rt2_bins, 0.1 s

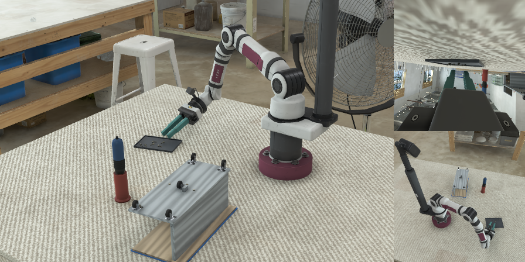R 64 -441 36, 91 -17 -39, 18 98 0, 20. Camera 1475 824 887, -71 -57 -41, -61 79 -3

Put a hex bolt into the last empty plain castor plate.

0 129 127 126 128 128 127 191
